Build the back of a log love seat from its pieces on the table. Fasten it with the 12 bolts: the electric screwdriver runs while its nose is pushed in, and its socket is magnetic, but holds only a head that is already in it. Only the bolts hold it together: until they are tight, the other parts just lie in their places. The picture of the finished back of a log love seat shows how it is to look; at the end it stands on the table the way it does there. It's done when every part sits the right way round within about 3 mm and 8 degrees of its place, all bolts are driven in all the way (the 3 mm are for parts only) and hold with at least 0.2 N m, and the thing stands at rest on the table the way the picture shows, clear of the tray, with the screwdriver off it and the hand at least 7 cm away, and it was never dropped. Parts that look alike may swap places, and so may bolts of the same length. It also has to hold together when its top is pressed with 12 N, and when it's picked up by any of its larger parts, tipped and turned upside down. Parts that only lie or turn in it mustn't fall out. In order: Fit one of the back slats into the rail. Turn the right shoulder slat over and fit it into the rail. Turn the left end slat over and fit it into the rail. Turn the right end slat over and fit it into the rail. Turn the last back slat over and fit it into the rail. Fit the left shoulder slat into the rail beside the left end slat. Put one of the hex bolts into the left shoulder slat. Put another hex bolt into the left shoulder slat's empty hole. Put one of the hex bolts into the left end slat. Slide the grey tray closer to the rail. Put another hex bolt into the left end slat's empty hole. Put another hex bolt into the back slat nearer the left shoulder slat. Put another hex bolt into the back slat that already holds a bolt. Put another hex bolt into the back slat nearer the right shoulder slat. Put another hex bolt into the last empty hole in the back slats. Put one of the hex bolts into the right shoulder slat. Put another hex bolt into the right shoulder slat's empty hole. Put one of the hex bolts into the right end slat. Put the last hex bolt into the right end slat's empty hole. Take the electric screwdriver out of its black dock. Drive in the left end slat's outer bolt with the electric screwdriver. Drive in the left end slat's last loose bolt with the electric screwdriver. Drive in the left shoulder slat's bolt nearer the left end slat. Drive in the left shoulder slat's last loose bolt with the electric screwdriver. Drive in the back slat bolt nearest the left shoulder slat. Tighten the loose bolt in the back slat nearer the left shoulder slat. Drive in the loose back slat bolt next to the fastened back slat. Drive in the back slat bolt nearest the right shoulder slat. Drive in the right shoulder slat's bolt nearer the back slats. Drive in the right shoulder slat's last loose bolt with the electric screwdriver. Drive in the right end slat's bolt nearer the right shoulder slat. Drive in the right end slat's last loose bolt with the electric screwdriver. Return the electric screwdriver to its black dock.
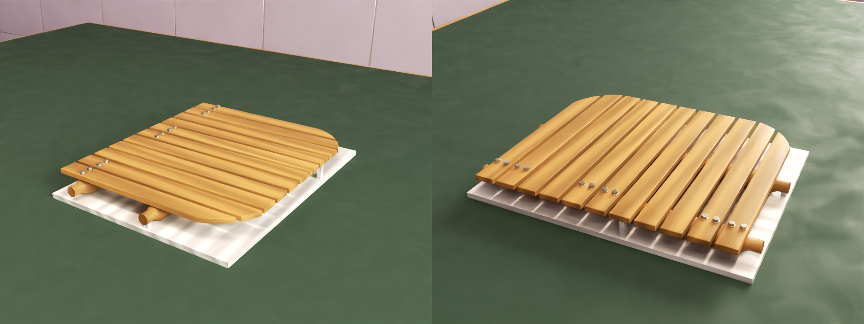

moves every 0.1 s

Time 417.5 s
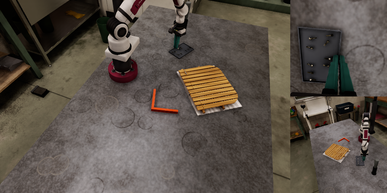C551 R551681502500600500434500575009

hold
hold
hold
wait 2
R499500500
R499497500
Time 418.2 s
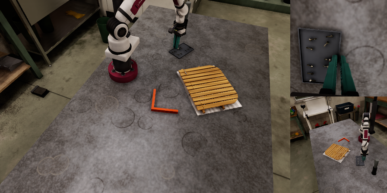C551 R550681502500600500434500575008

R500492498500503501500
R500488495500505503500
R500487491499510506500
R499488486498515510504
R498489482497520514500
